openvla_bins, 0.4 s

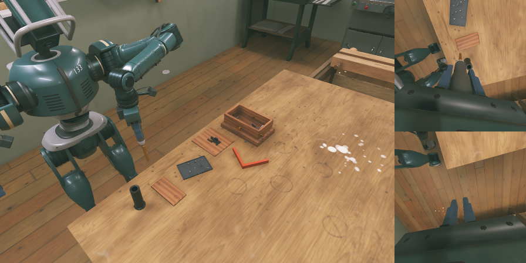R -532 157 672, 5 76 64, 72 42 -56, 15. L -211 -1 904, 9 75 66, 29 61 -74, 35. Base. Camera 905, -5 -76 -65

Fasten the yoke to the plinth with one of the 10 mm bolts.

128 128 128 128 128 128 34 128 128 128 128 128 128 1 128 142 128
